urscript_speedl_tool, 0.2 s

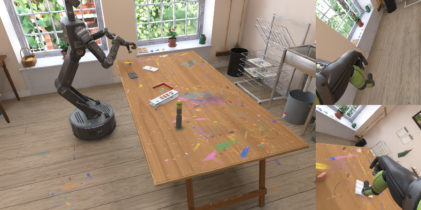R -279 799 2266, 38 92 7, 65 -32 69, 28, tips 16 17 107, 16 77 108, 6 43 75, -10 40 66, -22 39 60. L -534 858 2630, 0 100 0, -53 0 -85, 17, tips 17 -24 106, 17 -69 107, 7 -44 74, -10 -40 66, -21 -39 60. Base. Camera 980, -2 55 84, 100 3 0

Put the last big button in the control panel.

speedl(in_tool([0.152, -0.067, 0.093, 0.52, 0.75, 0.39]), a=5) # right
rq_move(181) # right
set_thumb([0.000, 0.000, 0.000]) # right
set_index([0.000, 0.000, 0.000]) # right
set_middle([0.000, 0.000, 0.000]) # right
set_ring([0.000, 0.000, 0.000]) # right
set_little([0.000, 0.000, 0.000]) # right
speedl(in_tool([0.000, 0.000, 0.000, 0.00, 0.00, 0.00]), a=5) # left
rq_move(209) # left
set_thumb([0.000, 0.000, 0.000]) # left
set_index([0.000, 0.000, 0.000]) # left
set_middle([0.000, 0.000, 0.000]) # left
set_ring([0.000, 0.000, 0.000]) # left
set_little([0.000, 0.000, 0.000]) # left
set_base([0.000, 0.000, 0.00])
